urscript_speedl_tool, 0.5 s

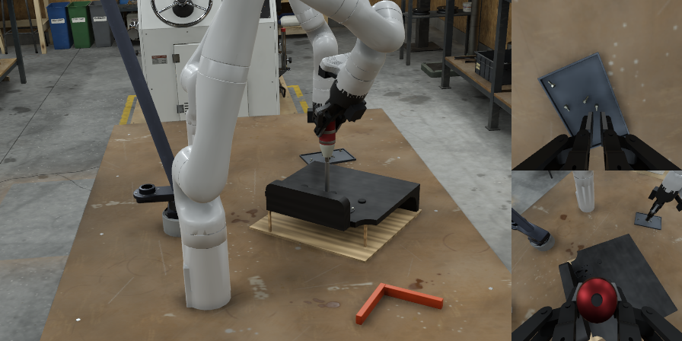R 144 537 1538, -31 82 48, 84 0 54, 37. L 179 770 2012, 0 100 0, -10 0 -99, 10. Camera 814, -2 38 92, 100 4 0

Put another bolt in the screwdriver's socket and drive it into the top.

speedl(in_tool([-0.004, 0.000, 0.005, 0.00, 0.00, 0.00]), a=5) # right
rq_move(173) # right
speedl(in_tool([0.000, 0.000, 0.000, 0.00, 0.00, 0.00]), a=5) # left
rq_move(225) # left
